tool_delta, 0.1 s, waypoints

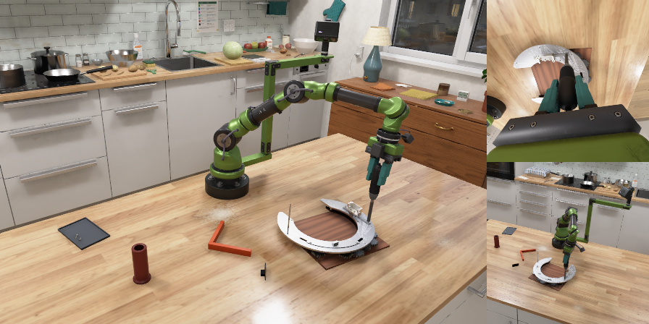R 423 550 1089, -12 99 -9, 60 0 -80, 31. Camera 747, 1 42 91, 100 -3 0

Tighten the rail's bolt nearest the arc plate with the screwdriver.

R501500504500500499469
